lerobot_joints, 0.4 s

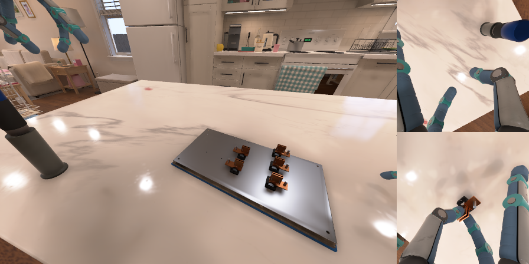R joints 65 88 -91 127 84 -67 132, 292 -386 35, -17 -3 -99, 18 -98 0, 2, tips 0 -7 123, 85 0 117, 0 9 123, -79 0 120. L joints 72 71 -49 104 -84 103 -141, 451 329 249, 0 0 -100, -99 17 0, 32, tips 0 23 123, 96 0 108, 0 -23 123, -95 0 110. Torso joints 403. Base. Camera 166 7 254, 83 7 -56, 8 -100 0
{"right_j1.pos": 65.0, "right_j2.pos": 87.7, "right_j3.pos": -90.9, "right_j4.pos": 126.6, "right_j5.pos": 83.9, "right_j6.pos": -67.0, "right_j7.pos": 132.1, "right_grip.pos": 2, "right_thumb_x.pos": 0.0, "right_thumb_y.pos": -6.7, "right_thumb_z.pos": 123.5, "right_index_x.pos": 85.4, "right_index_y.pos": 0.0, "right_index_z.pos": 117.3, "right_middle_x.pos": 0.0, "right_middle_y.pos": 8.8, "right_middle_z.pos": 123.4, "right_ring_x.pos": -78.9, "right_ring_y.pos": 0.0, "right_ring_z.pos": 120.2, "left_j1.pos": 71.7, "left_j2.pos": 71.5, "left_j3.pos": -49.2, "left_j4.pos": 104.2, "left_j5.pos": -84.1, "left_j6.pos": 103.4, "left_j7.pos": -140.7, "left_grip.pos": 26, "left_thumb_x.pos": 0.0, "left_thumb_y.pos": 22.7, "left_thumb_z.pos": 123.1, "left_index_x.pos": 96.1, "left_index_y.pos": 0.0, "left_index_z.pos": 108.5, "left_middle_x.pos": 0.0, "left_middle_y.pos": -23.1, "left_middle_z.pos": 123.0, "left_ring_x.pos": -95.0, "left_ring_y.pos": 0.0, "left_ring_z.pos": 109.7, "t1.pos": 403.1, "forward.pos": 0.0, "left.pos": 0.0, "turn_left.pos": 0.0}

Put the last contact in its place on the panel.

{"right_j1.pos": 70.4, "right_j2.pos": 87.8, "right_j3.pos": -87.0, "right_j4.pos": 128.6, "right_j5.pos": 90.0, "right_j6.pos": -73.4, "right_j7.pos": 132.0, "right_grip.pos": 0, "right_thumb_x.pos": 0.0, "right_thumb_y.pos": 0.6, "right_thumb_z.pos": 119.7, "right_index_x.pos": 87.2, "right_index_y.pos": 0.0, "right_index_z.pos": 116.5, "right_middle_x.pos": 0.0, "right_middle_y.pos": -1.3, "right_middle_z.pos": 117.9, "right_ring_x.pos": -79.6, "right_ring_y.pos": 0.0, "right_ring_z.pos": 119.6, "left_j1.pos": 71.7, "left_j2.pos": 71.4, "left_j3.pos": -49.2, "left_j4.pos": 104.2, "left_j5.pos": -84.1, "left_j6.pos": 103.4, "left_j7.pos": -140.7, "left_grip.pos": 26, "left_thumb_x.pos": 0.0, "left_thumb_y.pos": 22.6, "left_thumb_z.pos": 123.6, "left_index_x.pos": 95.8, "left_index_y.pos": 0.0, "left_index_z.pos": 108.8, "left_middle_x.pos": 0.0, "left_middle_y.pos": -23.0, "left_middle_z.pos": 122.9, "left_ring_x.pos": -96.4, "left_ring_y.pos": 0.0, "left_ring_z.pos": 108.4, "t1.pos": 403.1, "forward.pos": 0.0, "left.pos": 0.0, "turn_left.pos": 0.0}
